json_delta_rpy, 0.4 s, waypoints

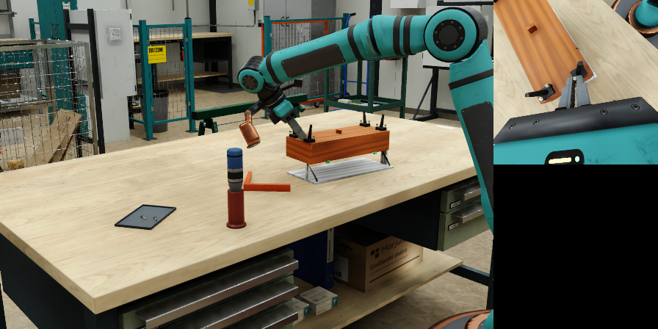R 697 159 138, -25 -54 -80, -92 39 2, 6. Camera -587 1229 505, 80 -54 -26, -57 -82 -2

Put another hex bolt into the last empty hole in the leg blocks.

{"arm": {"position": {"x": -0.1, "y": 0.0, "z": -0.8}, "rotation": {"roll": 0.1, "pitch": 0.0, "yaw": 0.0}, "grip": 0.19}}
